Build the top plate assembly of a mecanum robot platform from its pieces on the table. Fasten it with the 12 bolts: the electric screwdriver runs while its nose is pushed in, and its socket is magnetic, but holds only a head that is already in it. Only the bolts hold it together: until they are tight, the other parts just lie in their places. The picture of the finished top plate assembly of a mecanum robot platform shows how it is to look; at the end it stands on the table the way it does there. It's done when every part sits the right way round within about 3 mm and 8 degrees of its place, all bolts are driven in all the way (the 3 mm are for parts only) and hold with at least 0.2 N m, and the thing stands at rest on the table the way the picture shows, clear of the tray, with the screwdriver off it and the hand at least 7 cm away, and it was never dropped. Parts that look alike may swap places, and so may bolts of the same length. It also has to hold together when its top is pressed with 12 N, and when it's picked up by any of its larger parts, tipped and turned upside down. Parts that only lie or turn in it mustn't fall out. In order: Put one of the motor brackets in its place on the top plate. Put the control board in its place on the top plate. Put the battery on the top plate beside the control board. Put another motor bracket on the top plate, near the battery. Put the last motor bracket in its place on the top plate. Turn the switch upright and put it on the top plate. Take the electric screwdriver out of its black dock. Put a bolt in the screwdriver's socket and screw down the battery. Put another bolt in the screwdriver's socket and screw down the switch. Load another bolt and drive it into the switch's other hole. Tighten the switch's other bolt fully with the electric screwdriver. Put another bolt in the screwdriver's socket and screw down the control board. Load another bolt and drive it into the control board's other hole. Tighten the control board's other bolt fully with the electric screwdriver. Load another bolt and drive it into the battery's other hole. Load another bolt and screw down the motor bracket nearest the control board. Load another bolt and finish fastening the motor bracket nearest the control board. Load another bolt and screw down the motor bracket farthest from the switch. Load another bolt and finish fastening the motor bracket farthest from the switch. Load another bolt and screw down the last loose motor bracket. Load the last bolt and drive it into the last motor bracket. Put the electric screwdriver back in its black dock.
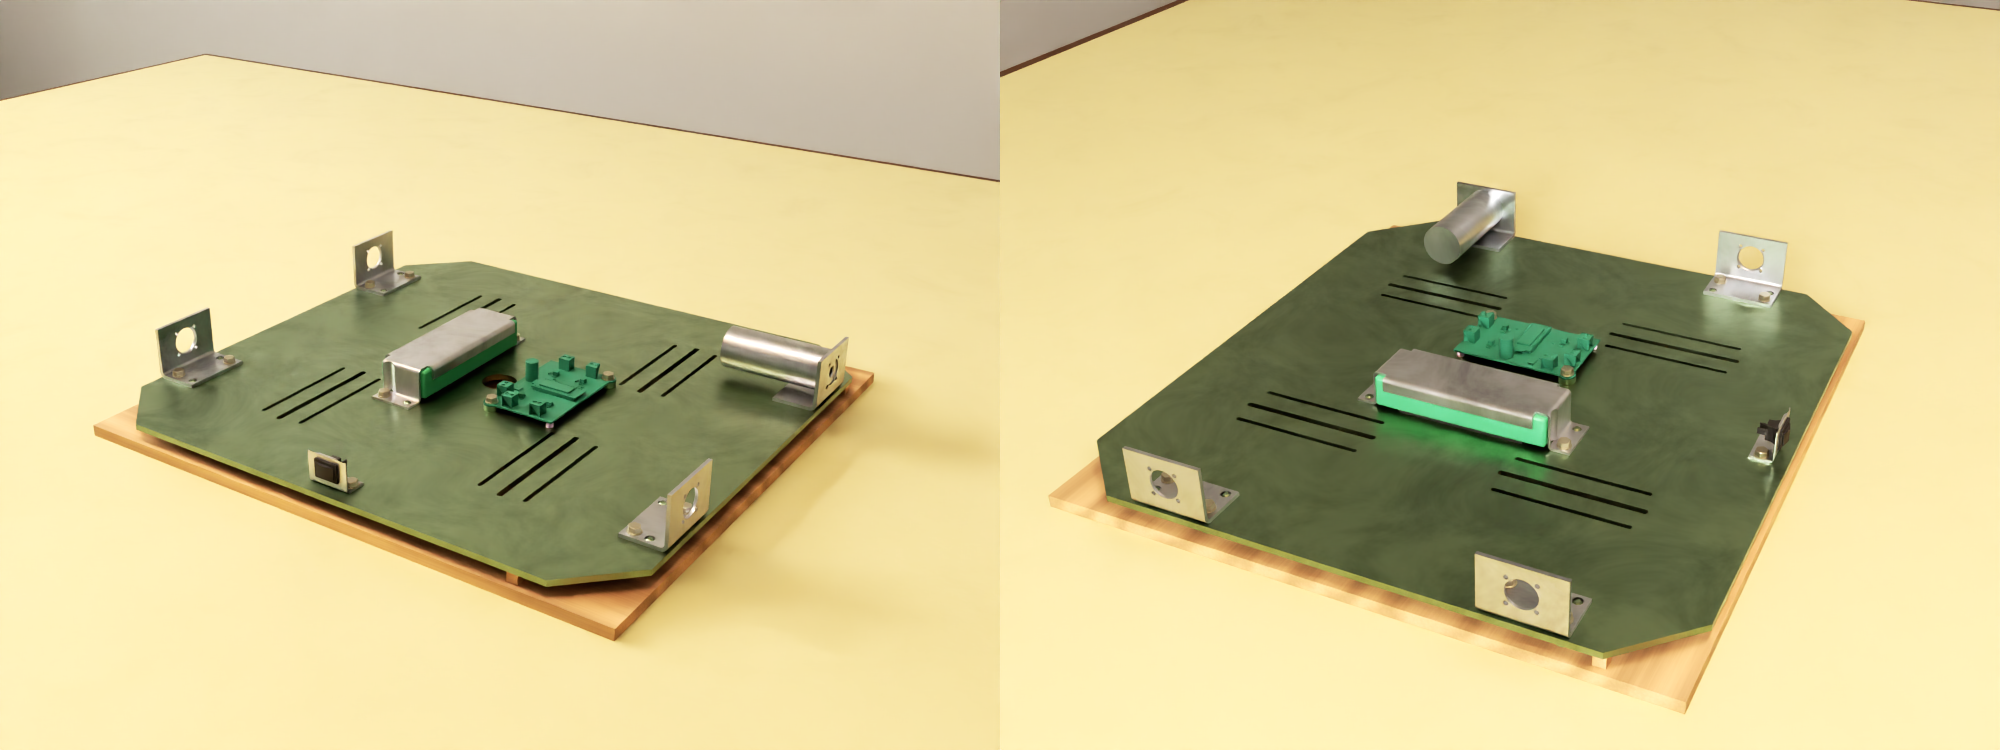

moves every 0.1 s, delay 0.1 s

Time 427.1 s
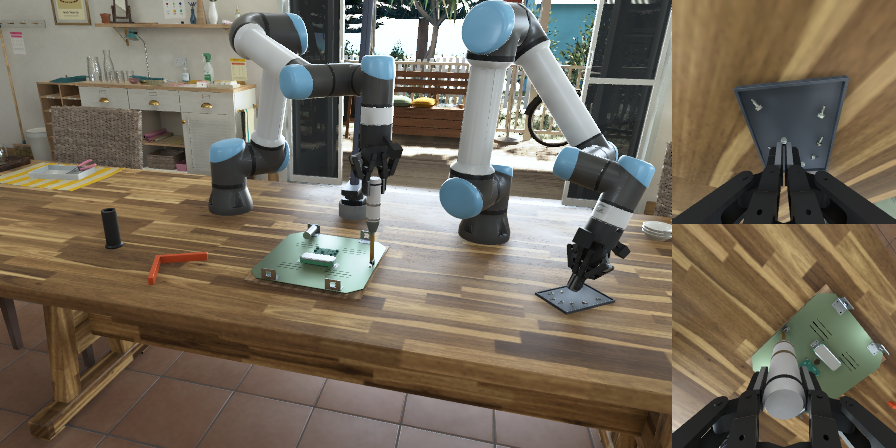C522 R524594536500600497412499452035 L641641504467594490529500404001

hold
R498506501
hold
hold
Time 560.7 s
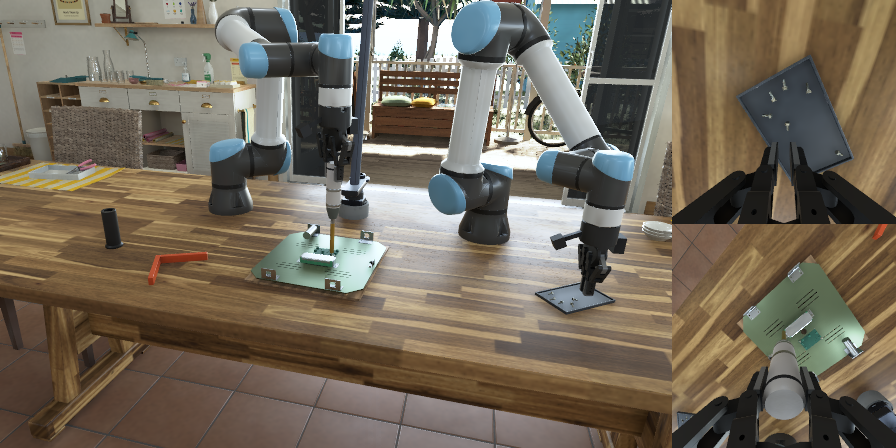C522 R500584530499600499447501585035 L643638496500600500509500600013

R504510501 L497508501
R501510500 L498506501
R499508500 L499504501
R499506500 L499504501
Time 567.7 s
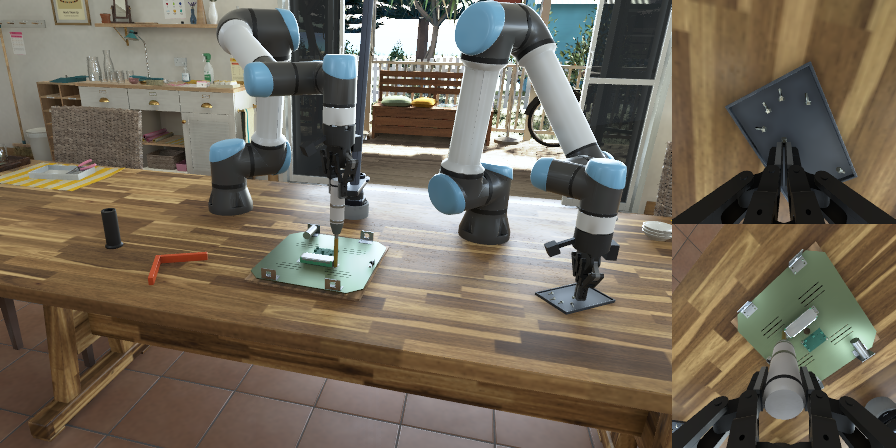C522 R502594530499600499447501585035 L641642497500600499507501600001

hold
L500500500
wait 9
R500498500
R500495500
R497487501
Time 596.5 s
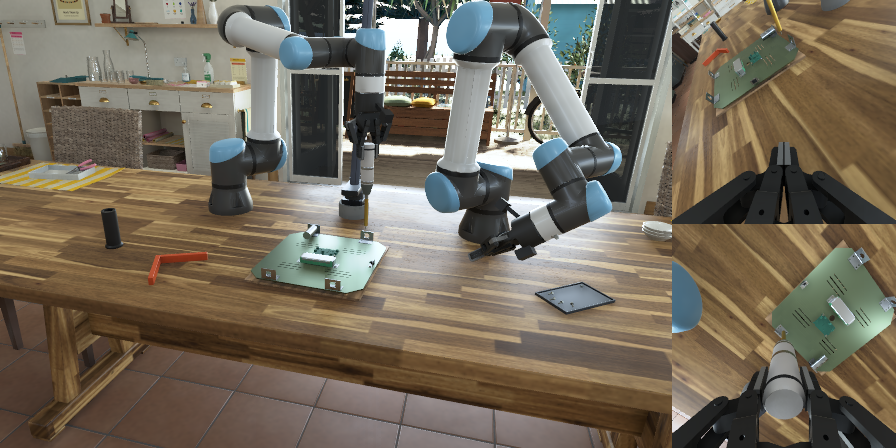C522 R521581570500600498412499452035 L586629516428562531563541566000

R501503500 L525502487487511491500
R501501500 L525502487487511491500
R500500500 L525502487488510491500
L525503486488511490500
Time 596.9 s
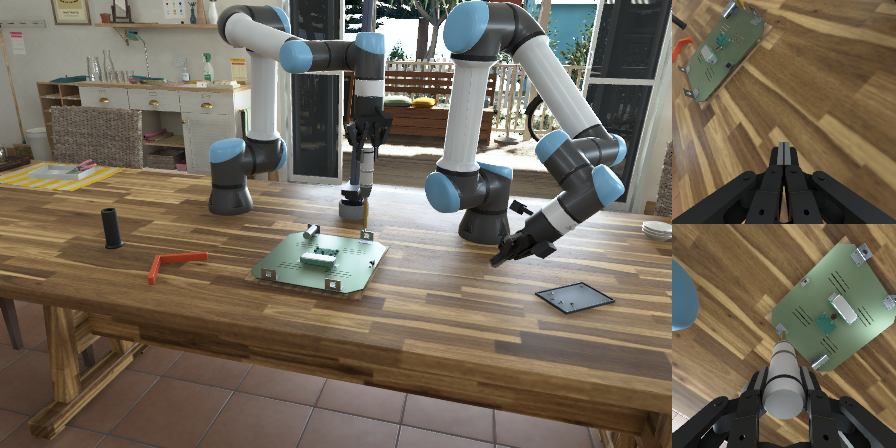C522 R521583570500600498412499452035 L597629510442576527578543546000

L525503486488511489500
L526502486488511489500
L526502487489510489500
L527502486489511488500
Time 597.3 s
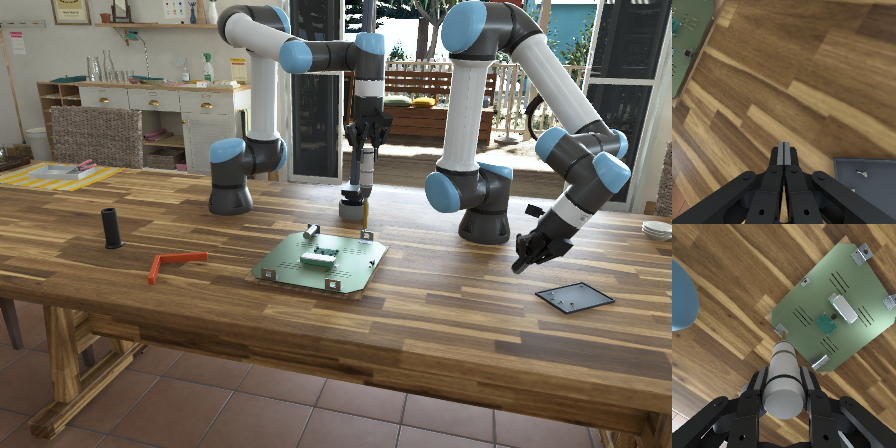C522 R521583570500600498412499452035 L608630504458588521589537526000

L527503485490511488500
L527503485490511488500
L528503486490510487500
L528502487491510487500
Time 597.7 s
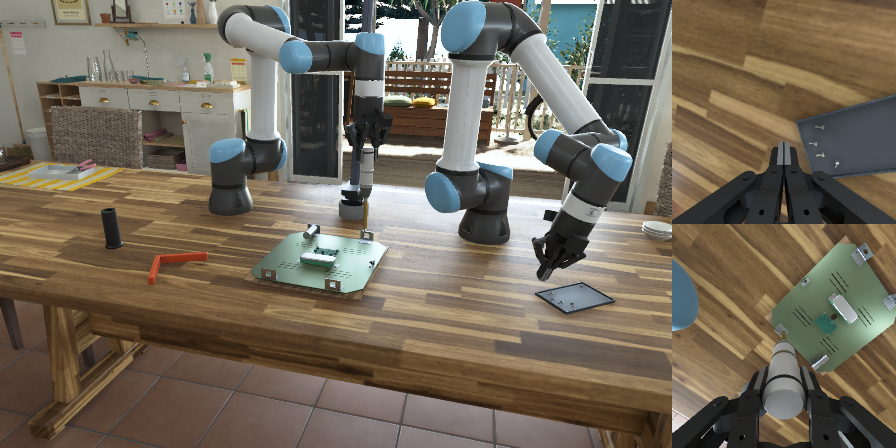C522 R521583570500600498412499452035 L620631498476596512597523506000

L527502487492509487500
L522503488493508488500
L515504491495506491500
L509505494497503494500
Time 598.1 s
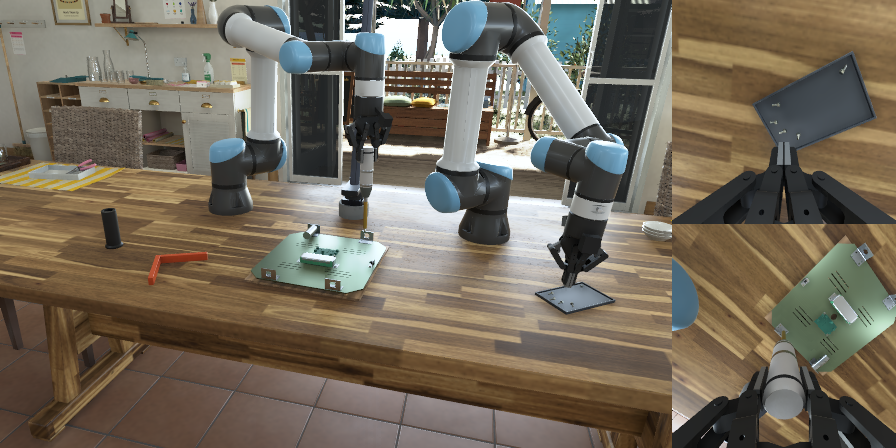C522 R521583570500600498412499452035 L632632492495600503599505490000

L505506497498501497500
L502507500
L500506501
L500504500
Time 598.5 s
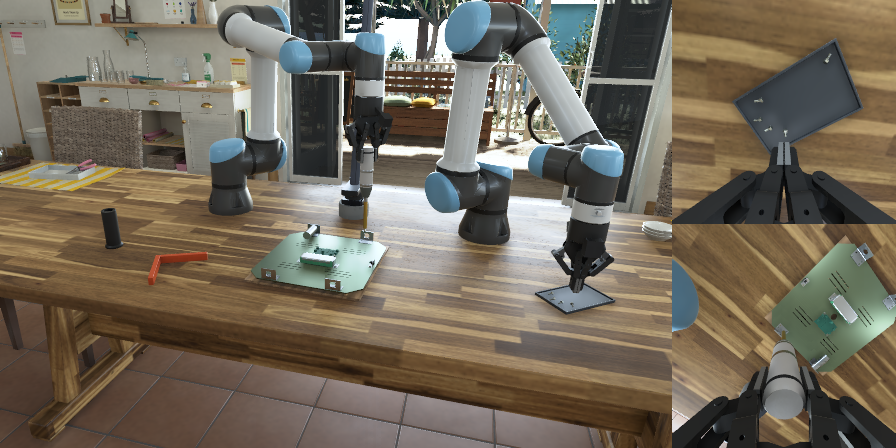C522 R521583570500600498412499452035 L634635491500600500599500487000

hold
hold
hold
hold
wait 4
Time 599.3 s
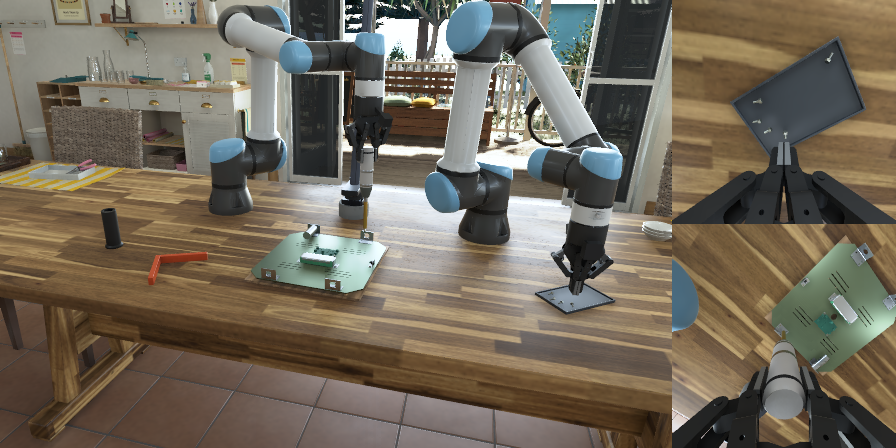C522 R521583570500600498412499452035 L634636491500600500599500487000

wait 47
L500502500
L500507500
L501511500
L501512501
L500511501
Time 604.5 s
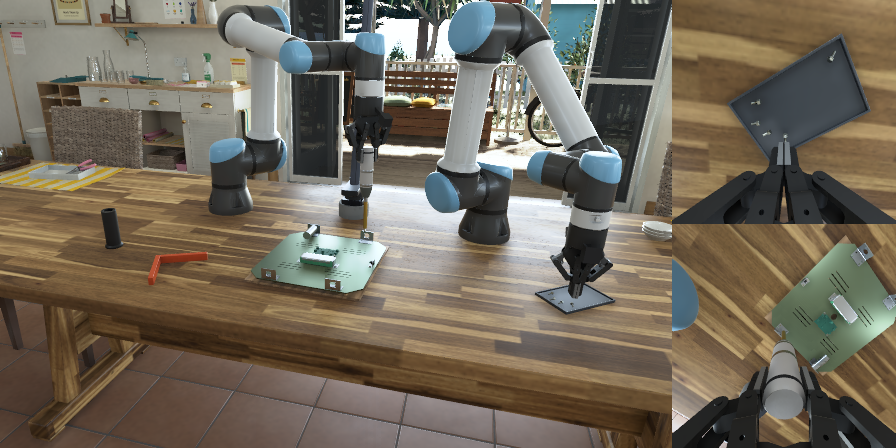C522 R521583570500600498412499452035 L635638491500600500599500487000

L500508500
L500504499
L500503500
L500503500
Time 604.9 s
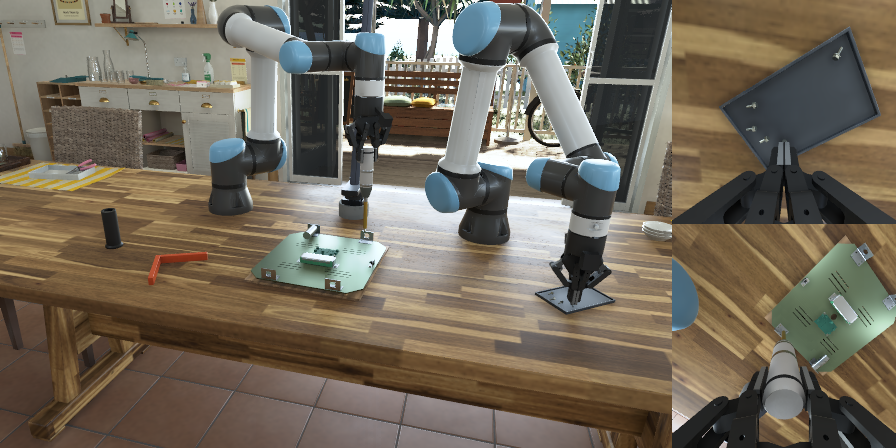C522 R521583570500600498412499452035 L635642491500600500599500487000

hold
hold
hold
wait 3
L501501501
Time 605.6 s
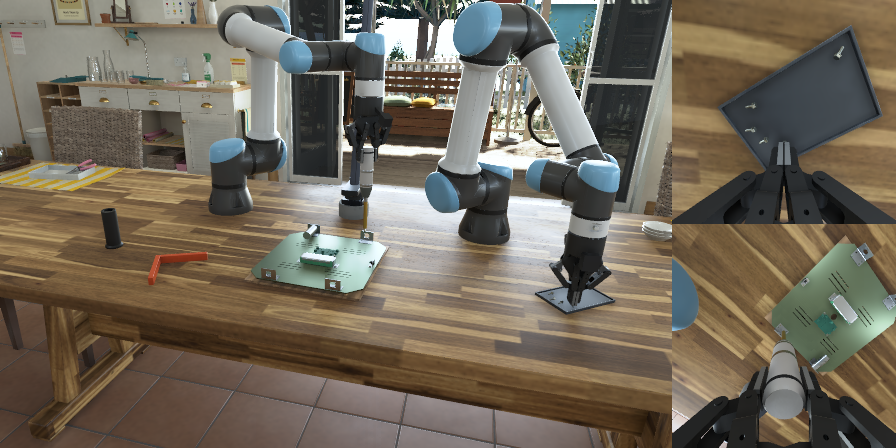C522 R521583570500600498412499452035 L635642491500600500599500487000

L503501502
L504501503
L503502503
hold
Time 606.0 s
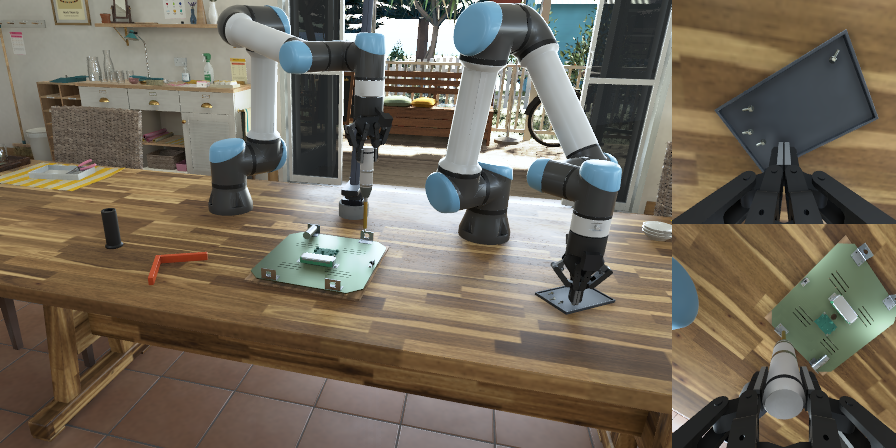C522 R521583570500600498412499452035 L636642492500600500599500487000

L500501501
L500500500
hold
hold
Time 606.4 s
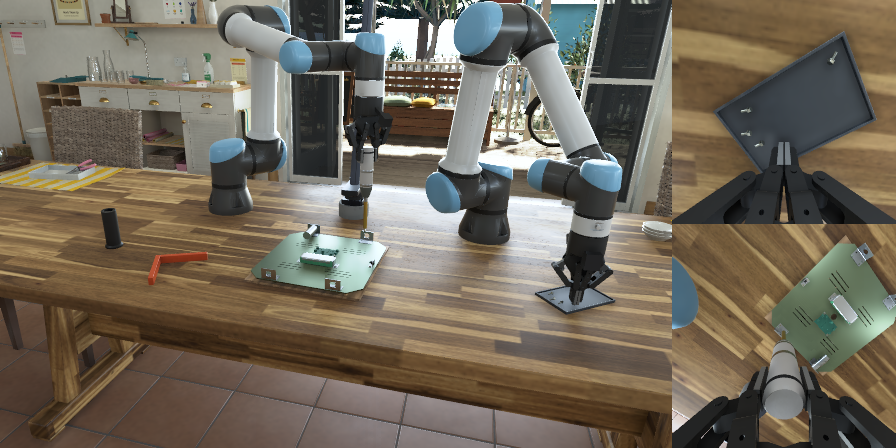C522 R521583570500600498412499452035 L636642492500600500599500487000

hold
hold
hold
L500501500
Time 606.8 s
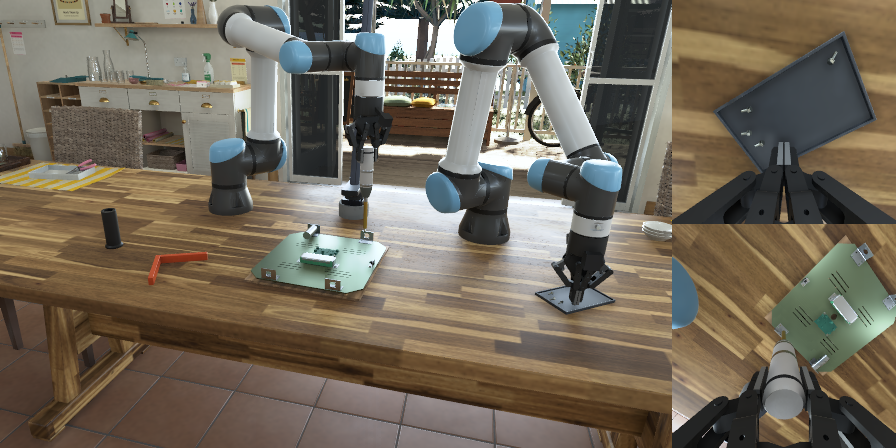C522 R521583570500600498412499452035 L636642492500600500599500487000

L500502501
L500501501
L499499500500500500514
L499495499500500500510
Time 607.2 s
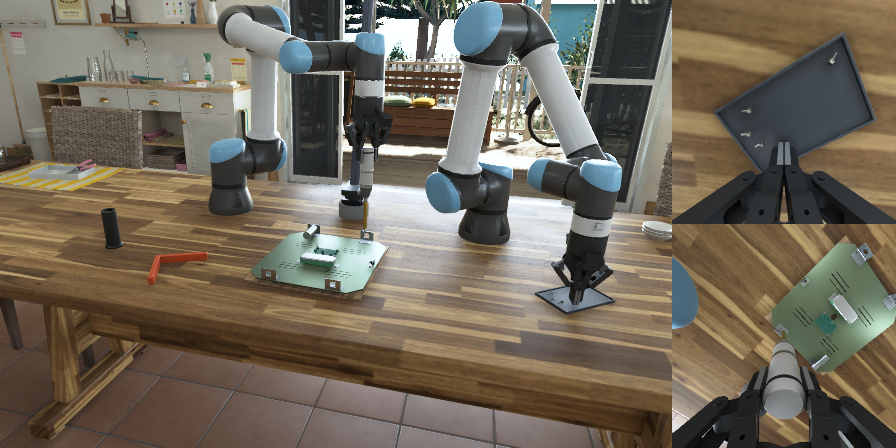C522 R521583570500600498412499452035 L636642492500600500599500487000

L499491498
L499490496
L499492493
L499495493
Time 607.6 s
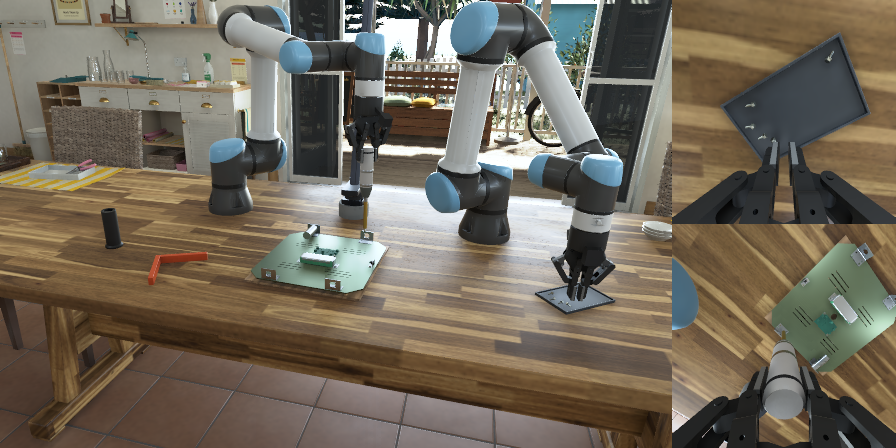C522 R521583570500600499412499452035 L636639491501600500599499487010

L499498495
L499499497
L499498497
hold
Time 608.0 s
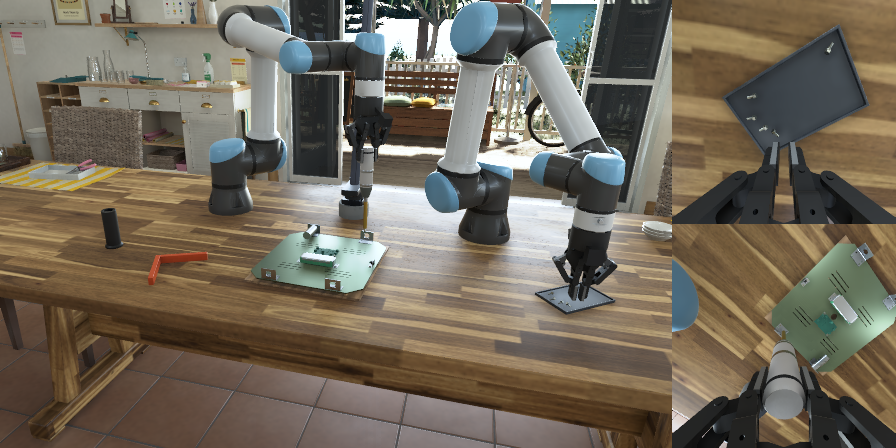C522 R521583570500600498412499452035 L635638489501600500599499487010

hold
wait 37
L500500500500498500500
L500500499500494500500
L500501499500490500500
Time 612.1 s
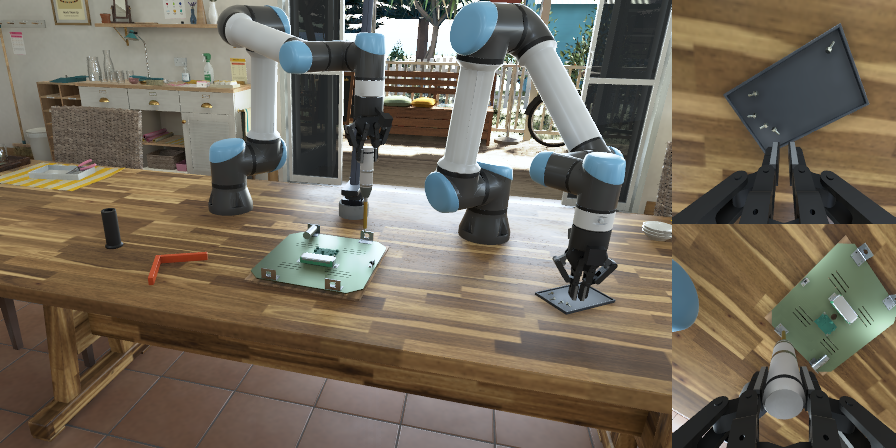C522 R521583570500600498412499452035 L635637488500600500599500490010

L500501499500486500500
L500500500500483500500
L501499499500482500500
L501499499500482500500
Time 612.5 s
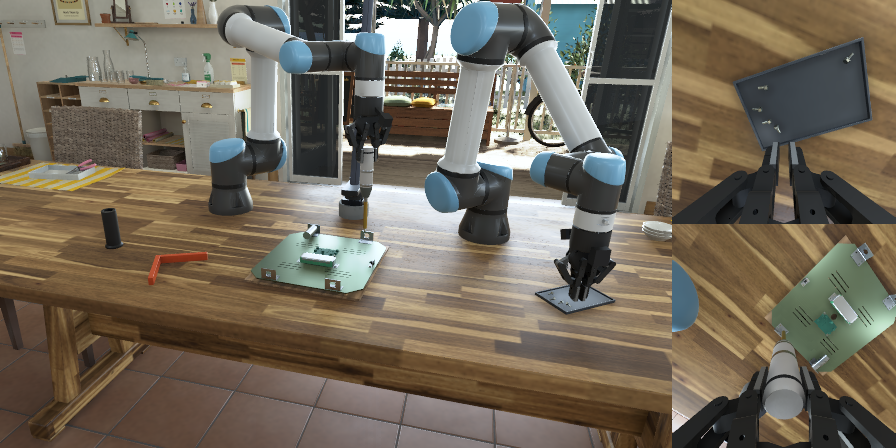C522 R521583570500600498412499452035 L635637488501600500599500515010

L501500500500483500500
L500500500500484500500
L500500500500486500500
L500500500500489500500
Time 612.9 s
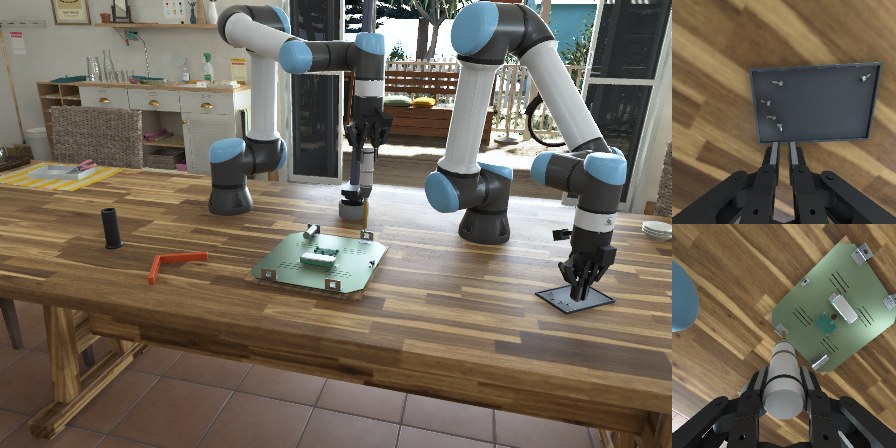C522 R521583570500600498412499452035 L635637488500600500593500536010

L500500500500492500500
L500500499500495500500
L500500499500497500500
L500500500500498500500
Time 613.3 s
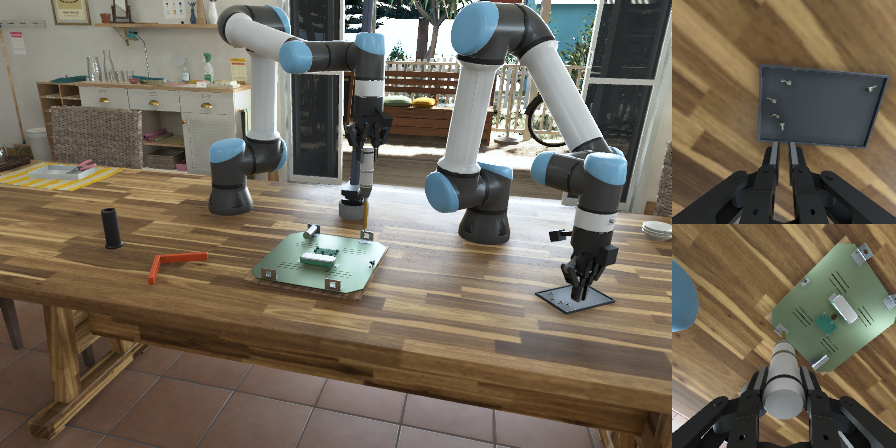C522 R521583570500600498412499452035 L635637487501600500589500546010

hold
hold
hold
hold
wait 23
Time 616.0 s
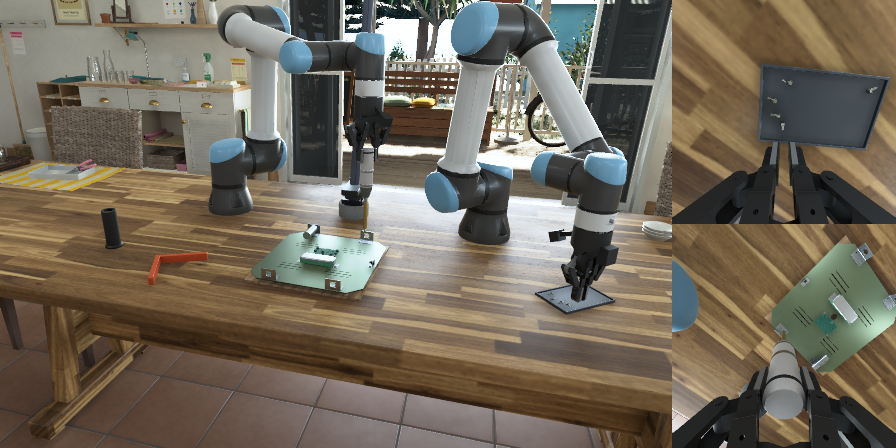C522 R521583570500600498412499452035 L635637488501600500588500547010

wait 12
R499500501 L500500500499499500503
R496503505 L499501501497499498500
R493507509 L499503502493498496500
R494509508 L499505503489498494496
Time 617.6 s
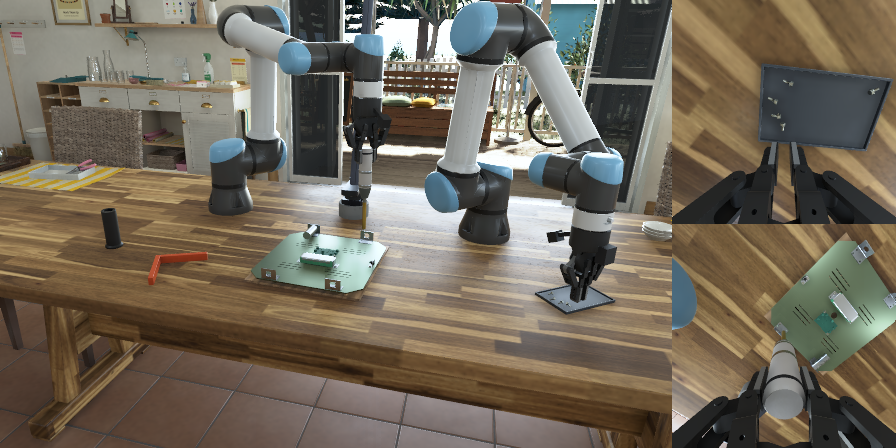C522 R520584572500600498412499452035 L635638488502600497587499548013

R497509504 L498506504486497492500
R499507501 L497506504485497491500
R500505501 L497506503487497492500
R501503500 L498505502491498495500
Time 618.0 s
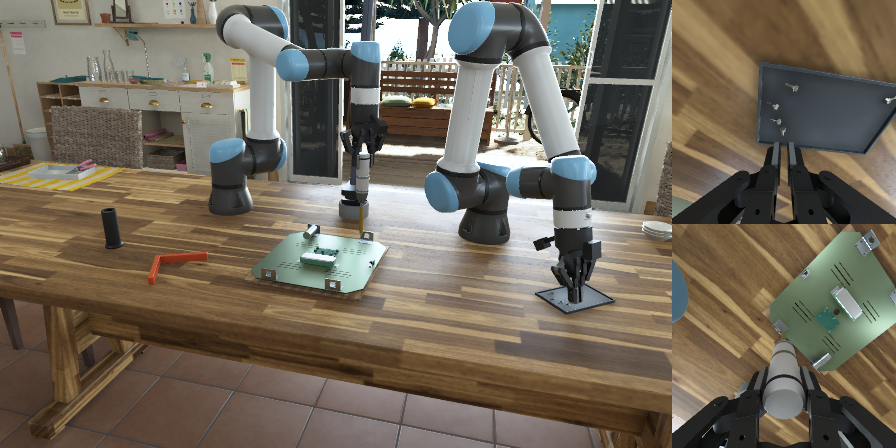C522 R518588573500600499412499452035 L634640489514597478585499552007

R501503500 L499504502495499497500
R500502500 L500504501
R500502501 L500505500499500500500
R500502501 L500506500
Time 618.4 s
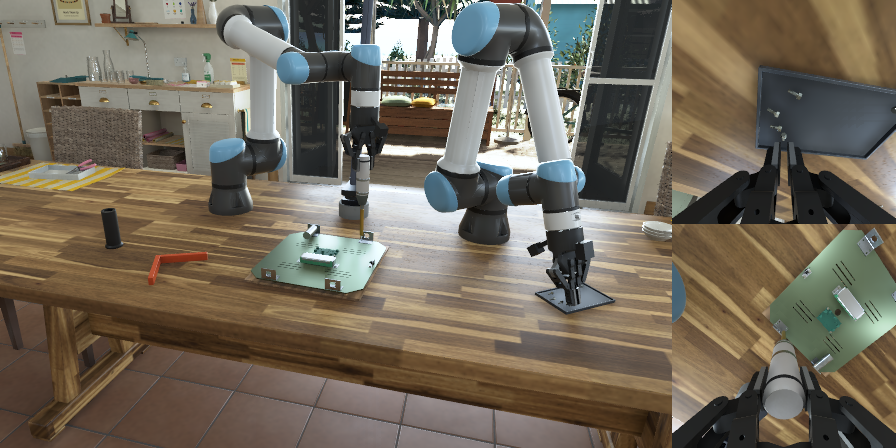C522 R519590574500600498412499452035 L634642490518594472584500554007

R500502500 L499505500
R500502500
R500502500
R500502500
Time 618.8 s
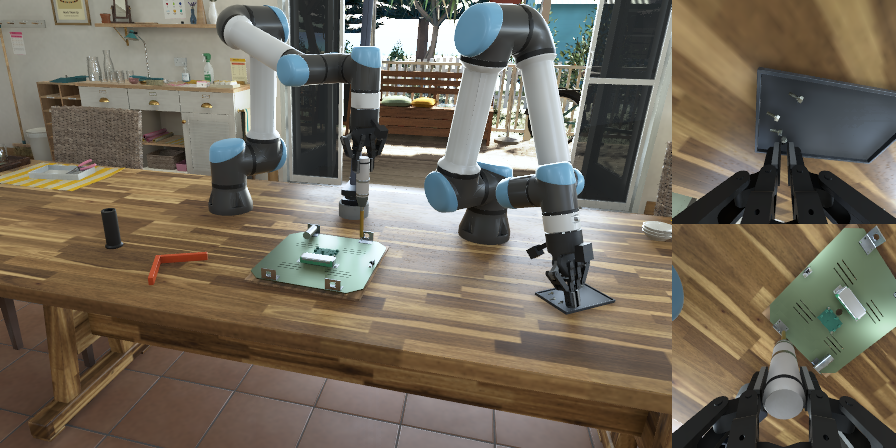C522 R519591574500600499412499452035 L634643490518594471584500554007

L500502501
R500500500
hold
hold
hold
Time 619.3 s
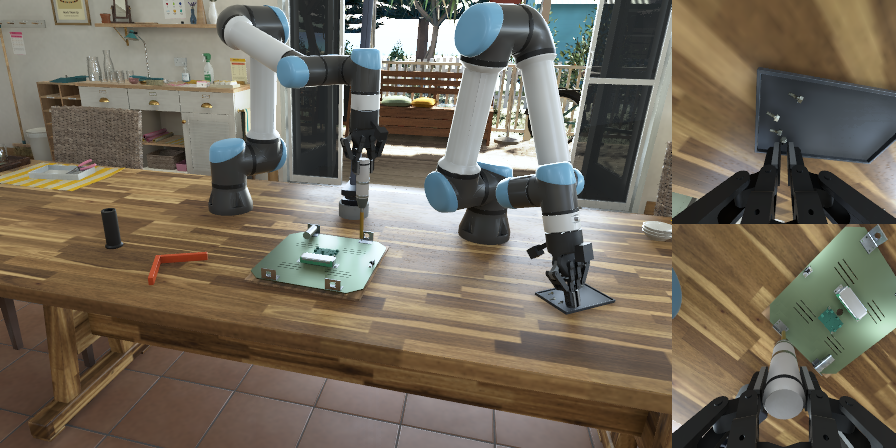C522 R519592574500600498412499452035 L634643490518594471585500553007

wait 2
R500501500
R500504500
R499506500
R499506501
hold
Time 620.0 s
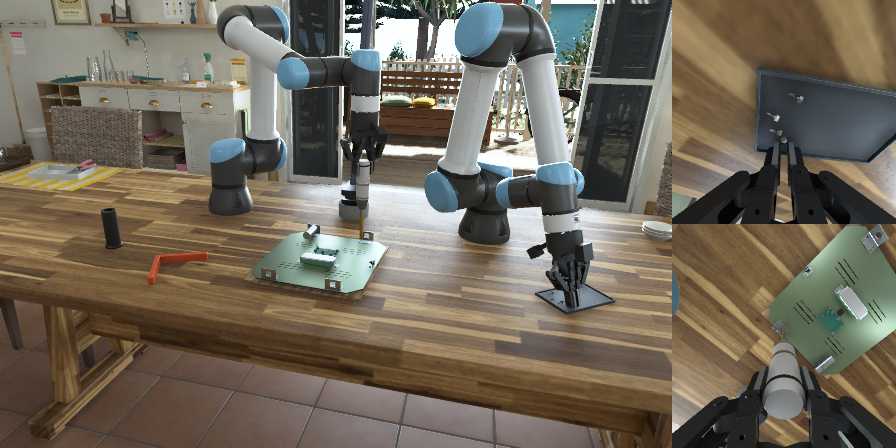C522 R519593574500600498412499452035 L634643490518594471585500553007

hold
R500504501
R499504501
R499505501
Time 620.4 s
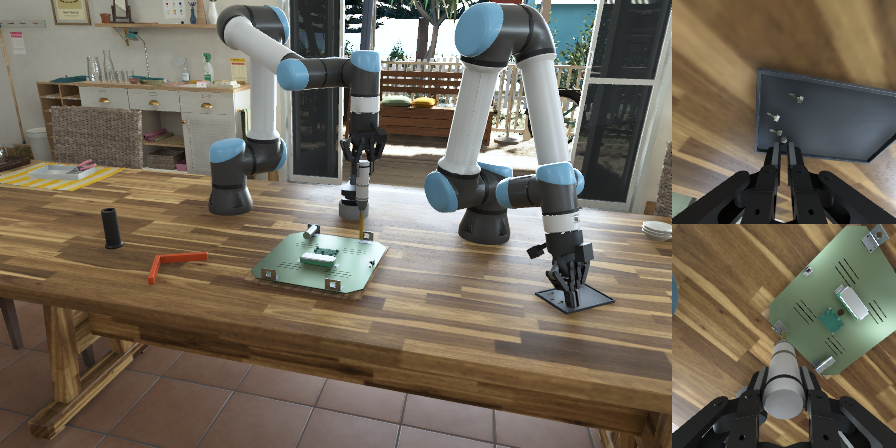C522 R519593574500600498412499452035 L634643490518594471585500553007

hold
R499505500
hold
hold
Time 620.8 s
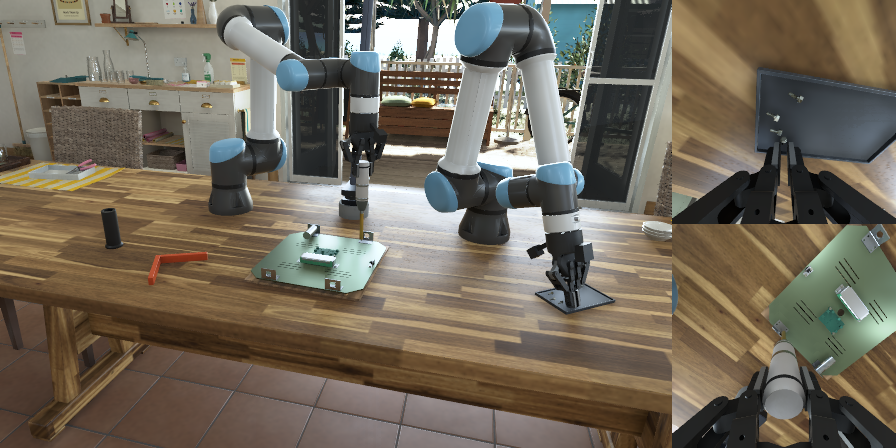C522 R518594574500600498412499452035 L634643490518594471585500553007

R500505500
hold
hold
hold
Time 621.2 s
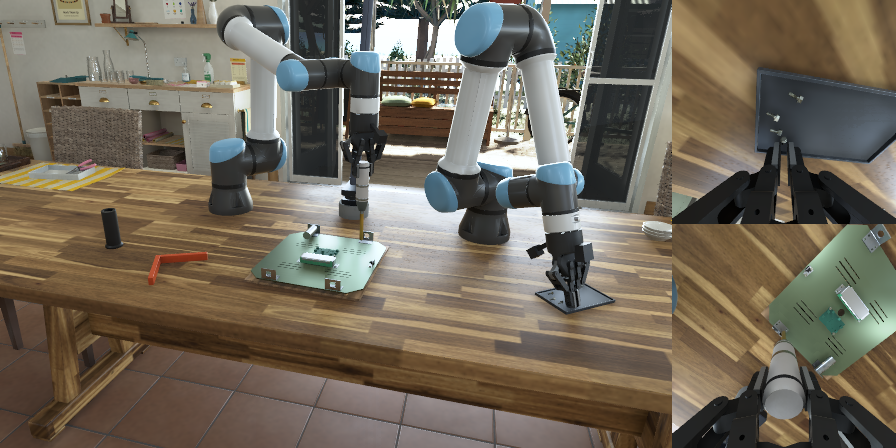C522 R518594574500600498412499452035 L634643490518594471585500553007

R499505501
hold
hold
hold
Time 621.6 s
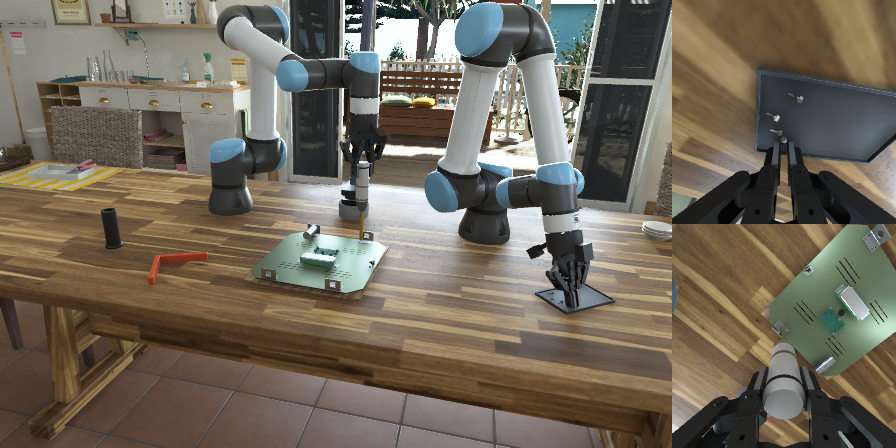C522 R518594574500600498412499452035 L634643490518594471585500553007

R500505501
hold
R499505501
hold
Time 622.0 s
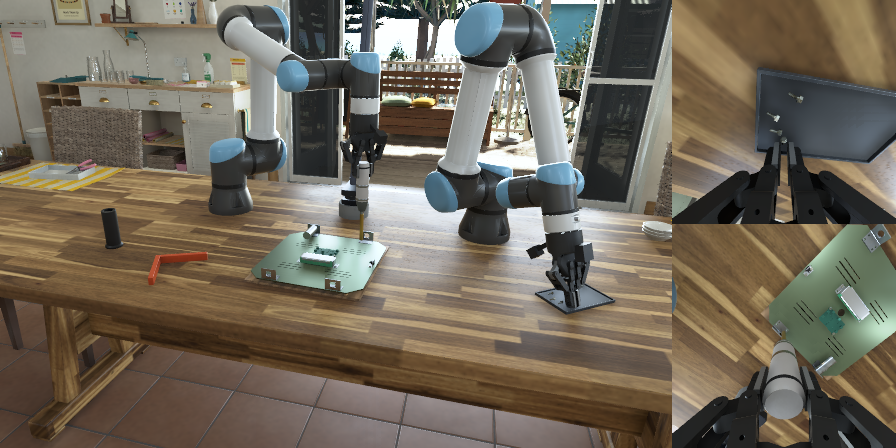C522 R519594574500600498412499452035 L634643490518594471585500553007

hold
hold
R499505501
hold
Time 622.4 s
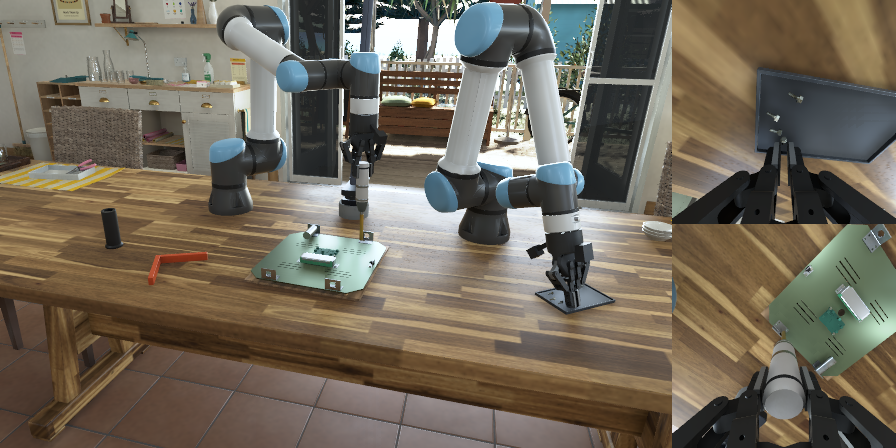C522 R518594574500600498412499452035 L634643490518594471585500553007

R500505501
hold
hold
R499505501
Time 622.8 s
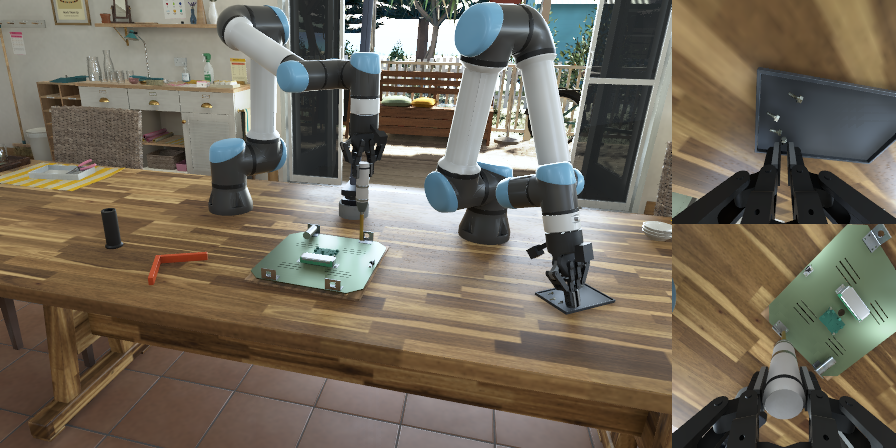C522 R519594574500600498412499452035 L634643490518594471585500553007

hold
hold
hold
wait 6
R499504500
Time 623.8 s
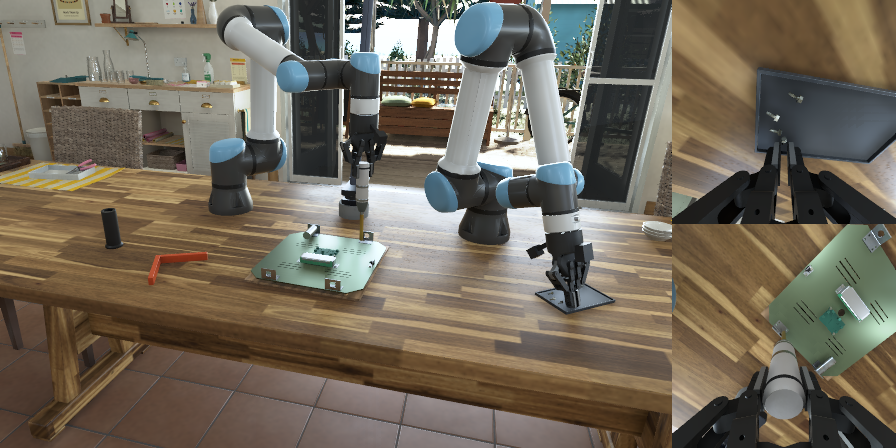C522 R518594574500600498412499452035 L634643490518594471585500553007

R499503500 L499501500500500500495
R500501500
R500500501
R500500500 L500502501
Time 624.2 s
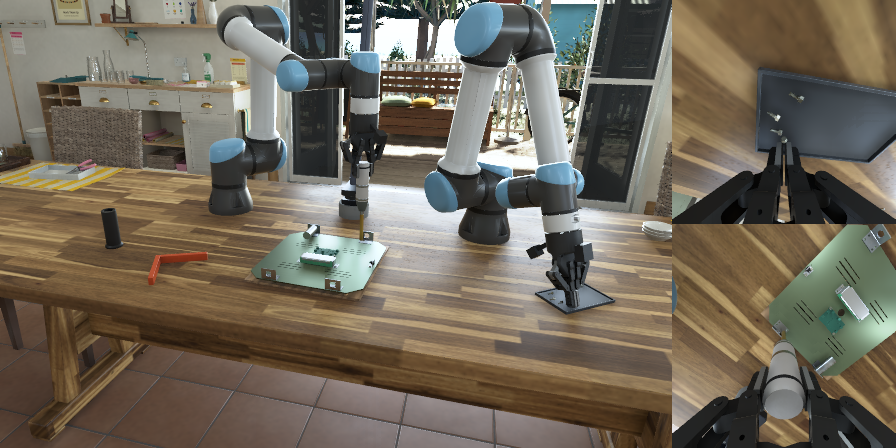C522 R519594574500600498412499452035 L634643490518594471584500554001

R500500500
L500502501501500500500
L500501500
L500499500
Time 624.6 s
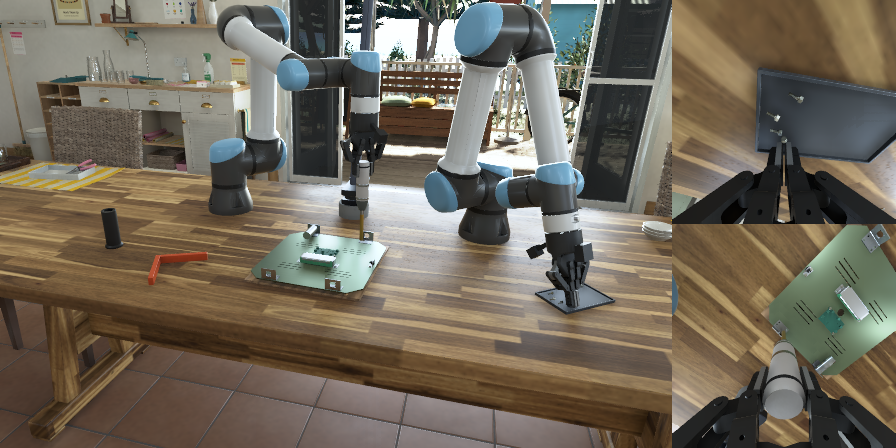C522 R519593574500600498412499452035 L634643490518594471585500553001

L500497500
L500495500
L500495500
L500496499
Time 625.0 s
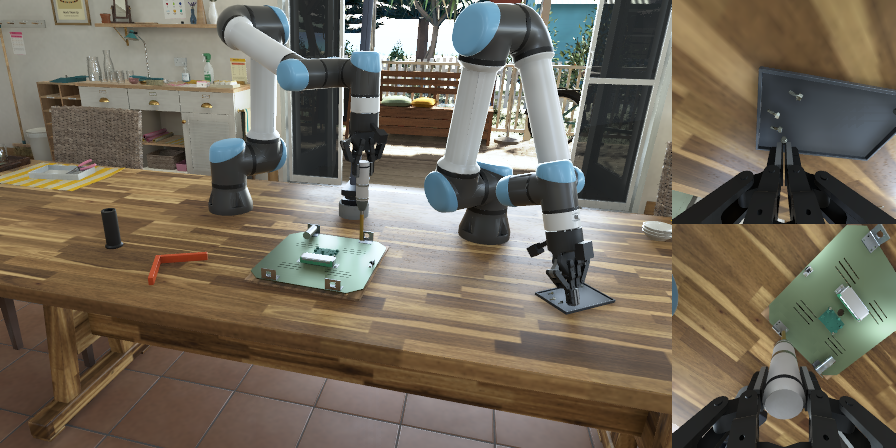C522 R519593574500600498412499452035 L634642490518594472585500553001

hold
L500500500
hold
hold
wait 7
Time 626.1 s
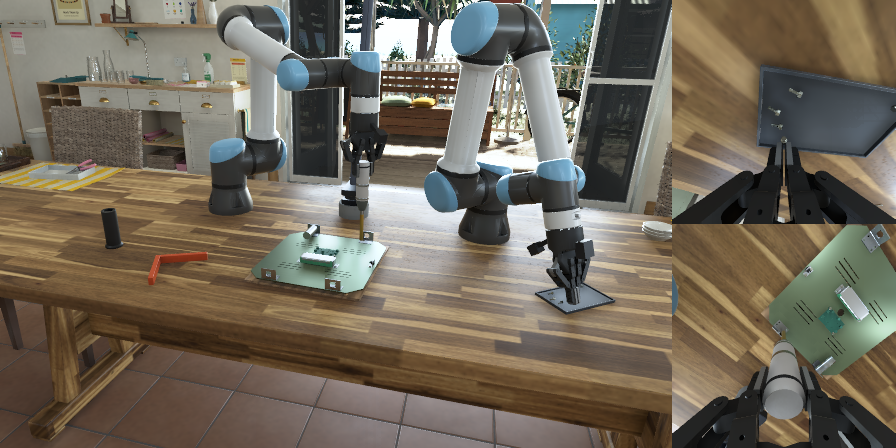C522 R519593574500600498412499452035 L634641490518594472585500553001

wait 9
L500499500
R500498500 L498492501500500501500
R500494500 L495484502501500502500
R500485500 L485485507504500507500
R501476499 L474491513507499513500
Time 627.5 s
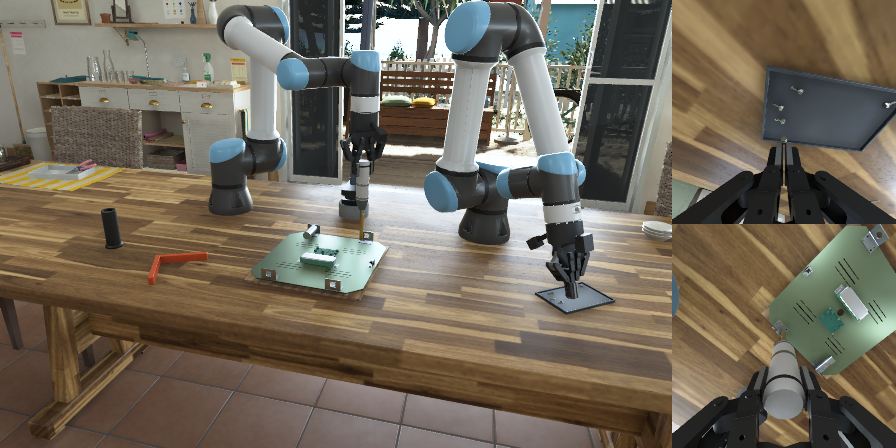C522 R518592574500600499412499452035 L632637491516595473584501553001

R509473488 L469495516508498516500
R519475474 L468496518509498517500
R525479466501501500500 L469497518510498516500
R527481463 L469496517510498516500
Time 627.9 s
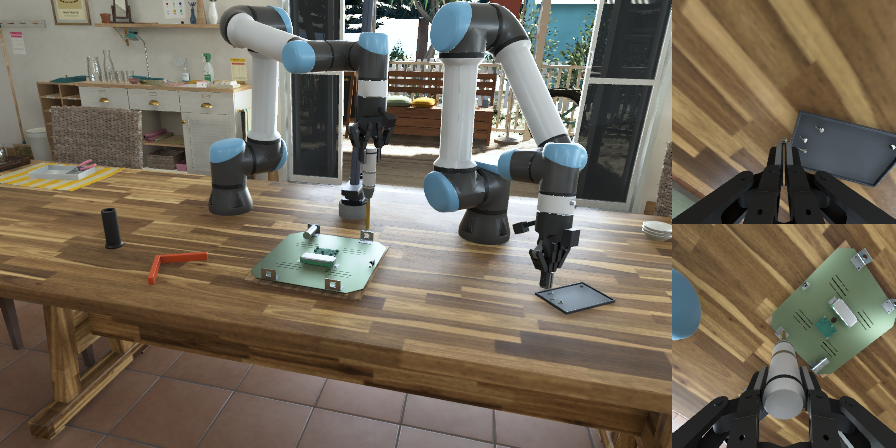C522 R524582567499600499412499452035 L619635497495599484581514557001

R527483462 L468496517510497517500
R527484462 L468496517510496517500
R527484461 L469497516510496516500
R528483461500501500500 L470498515511496515500
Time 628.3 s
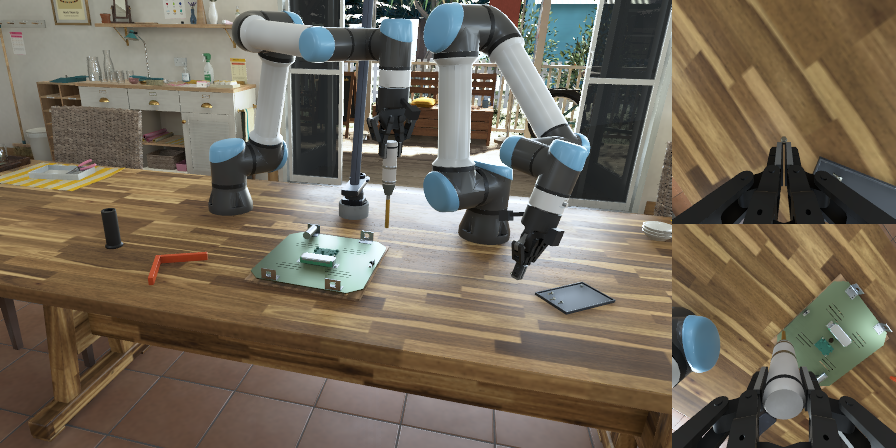C522 R536574550500600499412499453035 L605633505473596496574523563001

R528484463 L470498516511495515500
R525486468 L470497516511495515500
R518493476 L470496516512495515500
R511502485 L471495516512494514500
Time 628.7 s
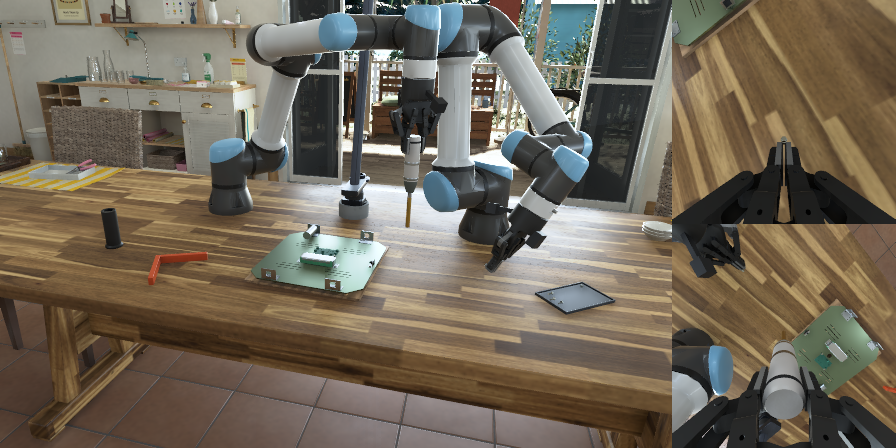C522 R547568536499600500411499454035 L592632511453588508564527572001

R505507493 L471495516512494514500
R502506497 L470495516512494514500
R500504499 L470496515513493513500
R500503500 L470496514513493512500
